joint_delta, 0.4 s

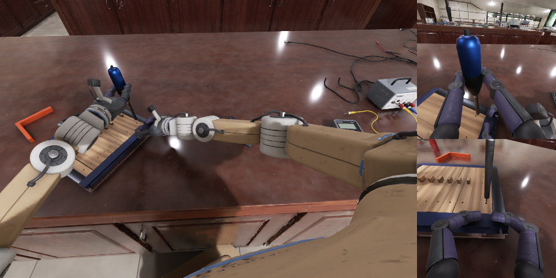R joints 54 12 -73 56 -2 -12 148, 650 -46 34, 77 49 -41, 54 -84 0, 14, tips 0 -16 130, 0 15 130. L joints 53 1 -50 60 -6 -12 134, 666 -48 190, 78 -61 -13, -60 -79 11, 23, tips 0 -6 151, 0 -45 156. Torso joints 439. Base. Head -28 50. Camera 97 -37 544, 56 -30 -77, -47 -88 0

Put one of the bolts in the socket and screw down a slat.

R500499500499500501500501t500500500i500500500 L489498483497535521463485t504446452i496572482
